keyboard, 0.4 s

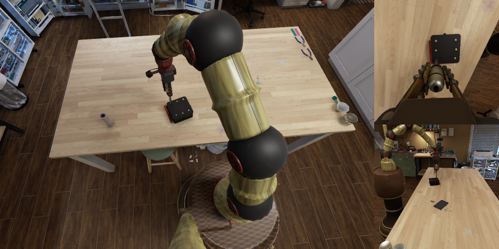R -99 767 559, 0 100 0, 40 0 -92, 32. Base. Camera 979, 0 91 42, 100 0 0

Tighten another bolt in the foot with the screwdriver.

> d3 r6 s9 i5 j2 x32
